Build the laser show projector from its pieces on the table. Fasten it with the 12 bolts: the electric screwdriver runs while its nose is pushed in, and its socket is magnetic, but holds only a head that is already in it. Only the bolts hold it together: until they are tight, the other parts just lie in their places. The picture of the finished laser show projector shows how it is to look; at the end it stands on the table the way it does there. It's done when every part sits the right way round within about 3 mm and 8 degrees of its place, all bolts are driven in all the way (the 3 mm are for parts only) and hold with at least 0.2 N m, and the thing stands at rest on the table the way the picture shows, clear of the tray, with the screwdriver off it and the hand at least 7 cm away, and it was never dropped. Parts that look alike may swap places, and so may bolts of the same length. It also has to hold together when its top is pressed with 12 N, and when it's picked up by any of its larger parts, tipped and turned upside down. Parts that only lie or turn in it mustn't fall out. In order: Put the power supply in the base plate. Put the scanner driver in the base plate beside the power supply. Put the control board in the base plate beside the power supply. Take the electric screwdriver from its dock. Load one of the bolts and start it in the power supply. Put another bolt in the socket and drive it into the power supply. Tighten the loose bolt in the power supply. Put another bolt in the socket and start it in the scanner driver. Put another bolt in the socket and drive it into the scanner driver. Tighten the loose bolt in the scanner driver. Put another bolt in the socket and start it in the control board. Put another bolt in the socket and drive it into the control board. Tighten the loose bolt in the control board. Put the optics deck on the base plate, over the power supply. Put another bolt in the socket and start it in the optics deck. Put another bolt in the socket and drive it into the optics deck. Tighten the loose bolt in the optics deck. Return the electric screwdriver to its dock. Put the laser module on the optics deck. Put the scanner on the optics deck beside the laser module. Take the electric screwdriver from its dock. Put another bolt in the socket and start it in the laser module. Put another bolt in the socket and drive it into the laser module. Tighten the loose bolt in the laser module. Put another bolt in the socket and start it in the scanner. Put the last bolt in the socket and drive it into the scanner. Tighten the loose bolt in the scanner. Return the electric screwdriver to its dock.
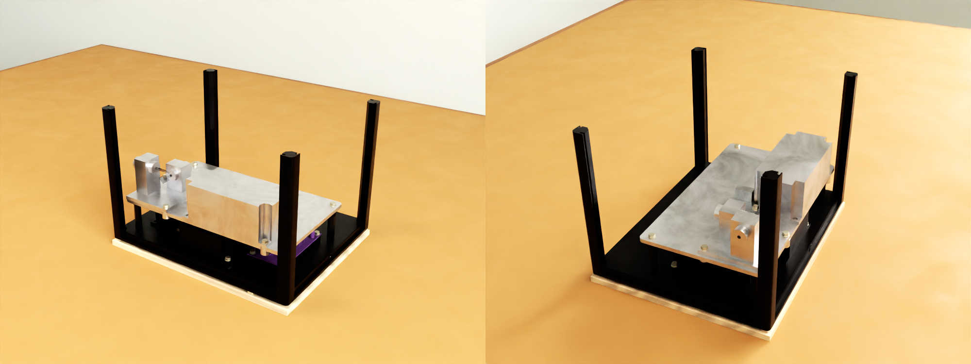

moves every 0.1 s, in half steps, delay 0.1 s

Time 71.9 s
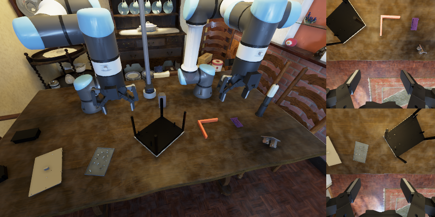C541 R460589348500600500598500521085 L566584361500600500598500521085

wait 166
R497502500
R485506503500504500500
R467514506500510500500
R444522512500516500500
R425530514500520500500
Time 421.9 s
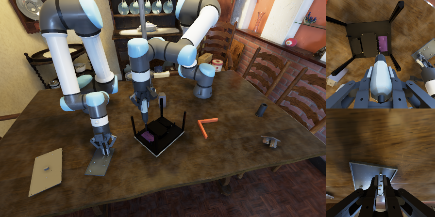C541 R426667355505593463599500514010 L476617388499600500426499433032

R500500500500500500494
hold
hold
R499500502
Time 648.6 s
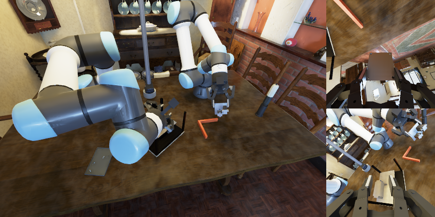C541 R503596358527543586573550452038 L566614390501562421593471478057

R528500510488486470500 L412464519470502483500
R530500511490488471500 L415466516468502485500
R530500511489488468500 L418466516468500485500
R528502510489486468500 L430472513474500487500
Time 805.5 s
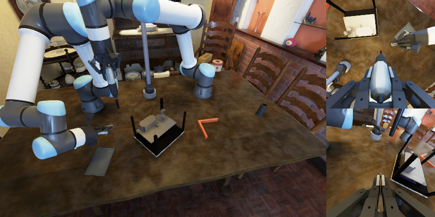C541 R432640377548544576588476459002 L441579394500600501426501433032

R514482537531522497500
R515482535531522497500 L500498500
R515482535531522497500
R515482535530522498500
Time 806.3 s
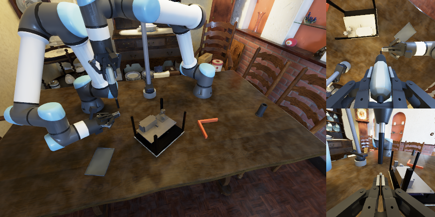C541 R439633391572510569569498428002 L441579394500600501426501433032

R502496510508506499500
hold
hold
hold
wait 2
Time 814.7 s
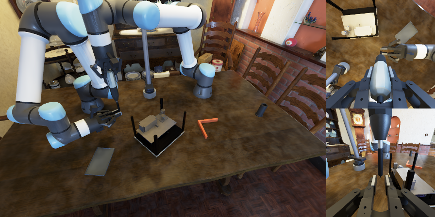C541 R439632393574508567567500426013 L441585394500600501426501433032

hold
R495500496 L500490500
R489500488 L502482501
R475498480 L516478505
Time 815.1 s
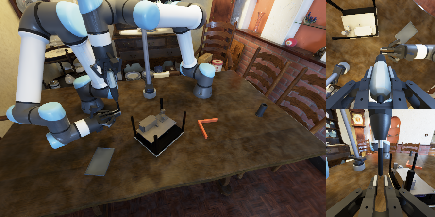C541 R439632392574508567567500426013 L441583394500600501426501433032

R459496472 L535478508
R443490469 L558490514
R434484470 L577506519
R432476476 L591514521
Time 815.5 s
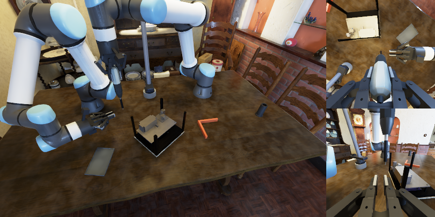C541 R429631386574508567567500426013 L451581396500600501426500433032

R435474481 L599516523
R450478488 L601518525
R467486494 L599518523
R483492499 L596518524
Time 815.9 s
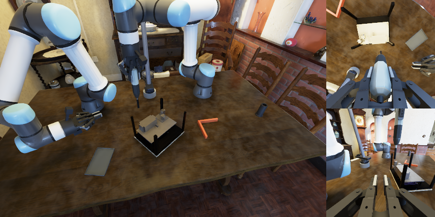C541 R416626382574508567567500426013 L474586402499600501426500433032

L599518523
L598520525
R500500500 L594522524
L582530522
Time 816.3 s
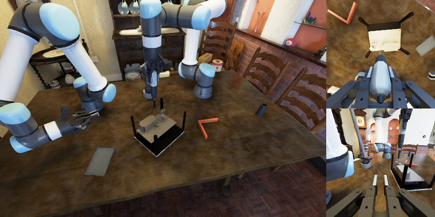C541 R415625383574508567567500426013 L493591406499600501426500433032

L566540517
L541546510
L522548505
L507534501
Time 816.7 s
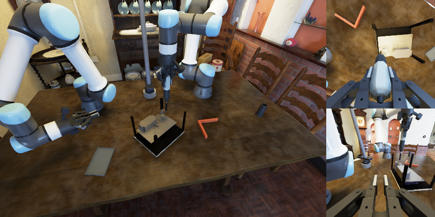C541 R415625382574508567567500426013 L505600410500600501426500433032

L503520500
L500506500
hold
hold
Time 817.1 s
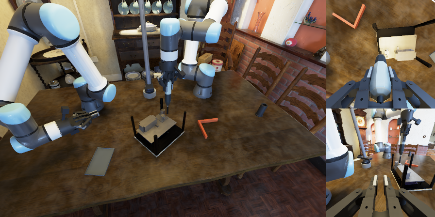C541 R415625382574508567567500426013 L506605410500600501426501433032

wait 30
L501500498
L503502497
L504506495
L505508494
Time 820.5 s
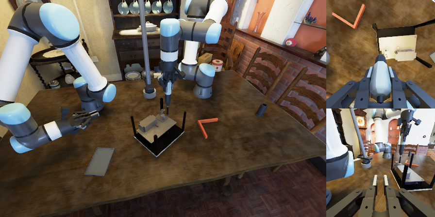C541 R415625382574508567567500426013 L506605409500600501426501433032

L504508495
L501504498
L500504500
L500504500
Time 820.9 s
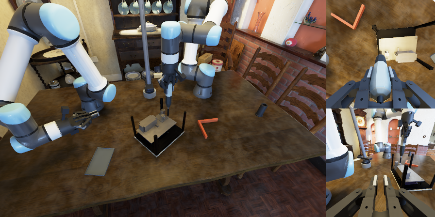C541 R415625382574508567567500426013 L507607408500600501426501433032

L500504500
L500502500
hold
hold
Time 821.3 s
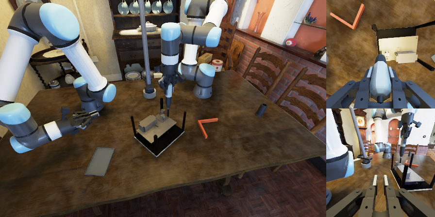C541 R415625382574508567567500426013 L507608408500600501426501433032

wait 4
L500498500
L500500500
L500504500
L500508500
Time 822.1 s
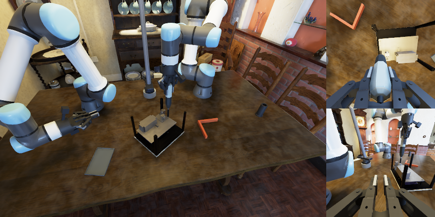C541 R415625382574508567567500426013 L507609408500600501426501433032

L500508500
L500506500
L500506500
hold
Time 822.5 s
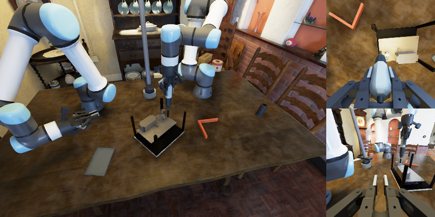C541 R415625382574508567567500426013 L507610408500600501426501433032

hold
hold
hold
hold
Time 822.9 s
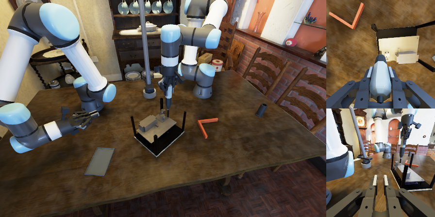C541 R415625382574508567567500426013 L507610408500600501426501433032

L500504500
L500506500
hold
hold
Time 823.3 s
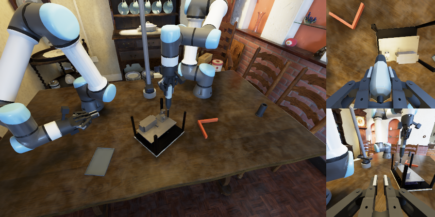C541 R415625382574508567567500426013 L507610408500600501426501433032

hold
hold
hold
hold
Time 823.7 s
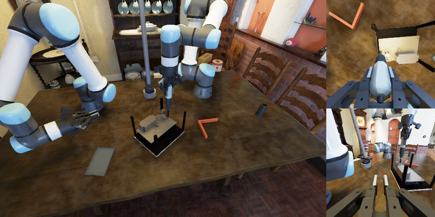C541 R415625382574508567567500426013 L507610408500600501426501433032

hold
hold
hold
hold
